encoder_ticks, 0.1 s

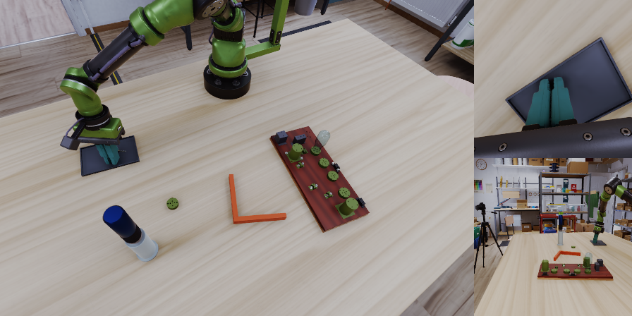R joints 38 51 -51 100 44 62 79, 147 -447 19, 14 -9 -99, -54 -84 0, 6. Camera 622 -380 588, -45 34 -83, 52 85 7
2483,2626,1463,3182,2546,2750,2948,6

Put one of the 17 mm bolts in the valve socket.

2477,2615,1460,3188,2544,2748,2944,0
